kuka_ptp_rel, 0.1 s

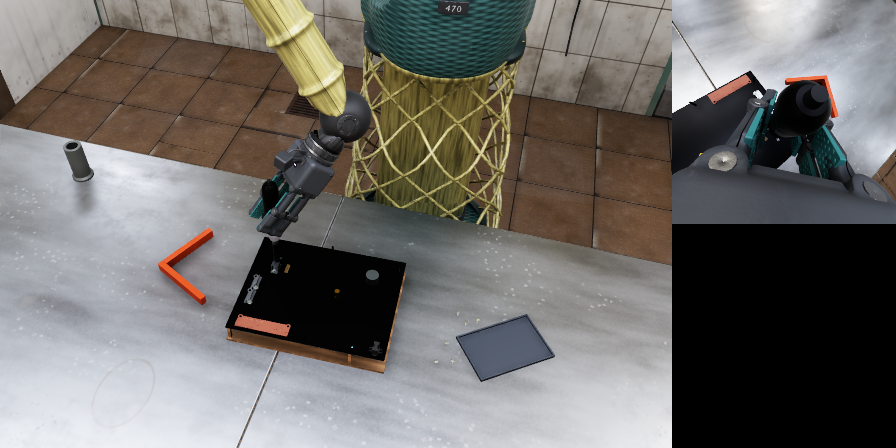R joints 128 24 22 128 67 67 -23, 636 -302 936, 35 -55 -76, -85 -53 -1, 29. Torso joints 696. Base. Camera 1410 -81 1762, -68 -9 -73, -13 99 0

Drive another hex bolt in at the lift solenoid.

PTP_REL {A1 0.01, A2 0.00, A3 -0.01, A4 0.09, A5 -0.03, A6 0.03, A7 0.08}
GRIP(0.0)
